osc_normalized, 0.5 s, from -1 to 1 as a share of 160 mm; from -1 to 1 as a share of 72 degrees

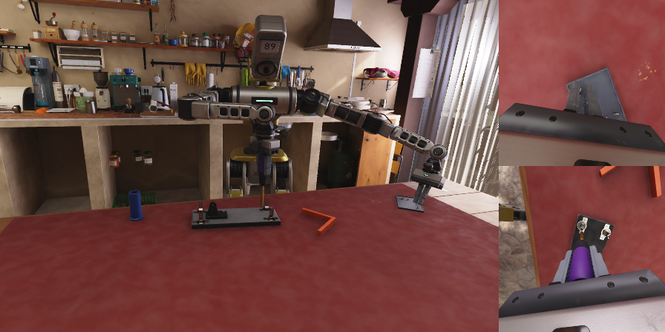R 430 -26 935, 0 0 -100, 82 57 0, 30. L 383 614 799, 21 -36 -91, -85 -52 0, 9. Base. Camera 1499 -140 1274, -96 6 -29, 5 100 3

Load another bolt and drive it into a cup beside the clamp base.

[-0.004, 0.004, -0.038, 0.000, 0.000, 0.000, 1.00, -0.004, 0.000, -0.124, 0.005, -0.002, 0.038, 0.83, 0.000, 0.000, 0.000]
